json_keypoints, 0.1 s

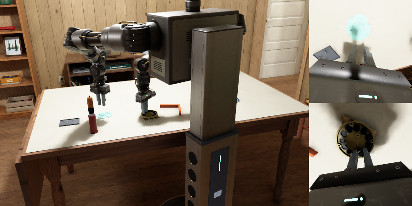R 448 51 795, 0 -1 -100, -48 88 -1, 18. L 558 281 857, 0 0 -100, -82 -58 0, 21. Base. Camera -957 743 1509, 81 -44 -39, -49 -87 -3
{"right": {"points": [447.9, 52.2, 915.2, 456.8, 34.3, 795.3, 438.9, 67.5, 795.0]}, "left": {"points": [557.2, 280.9, 977.4, 540.6, 269.0, 857.4, 574.4, 292.9, 857.5]}, "base": [0.0, 0.0, 0.000]}

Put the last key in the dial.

{"right": {"points": [447.8, 52.4, 912.0, 455.5, 37.1, 792.2, 440.4, 65.0, 791.8]}, "left": {"points": [557.2, 281.0, 977.4, 540.5, 269.1, 857.4, 574.4, 293.0, 857.5]}, "base": [0.0, -0.1, 0.000]}
